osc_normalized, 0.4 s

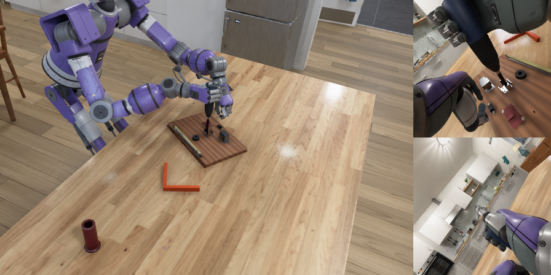R 654 -15 997, 71 70 8, 69 -72 5, 0, tips 66 95 80, 21 40 80, 5 38 77, -11 35 75. L 640 18 832, 0 0 -100, -76 65 0, 2, tips 17 -34 106, 19 -59 108, 6 -44 74, -10 -40 66. Base. Camera 1054 -1205 1717, -28 74 -62, 91 41 8

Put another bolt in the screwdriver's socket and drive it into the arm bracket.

[0.002, 0.009, -0.011, 0.000, 0.000, 0.000, 1.00, 0.000, 0.000, 0.000, 0.000, 0.000, 0.000, 0.000, 0.000, 0.000, 0.000, 0.000, 0.000, 0.000, 0.000, 0.000, 0.000, 0.000, 0.000, 0.97, 0.000, 0.000, 0.000, 0.000, 0.000, 0.000, 0.000, 0.000, 0.000, 0.000, 0.000, 0.000, 0.000, 0.000, 0.000]
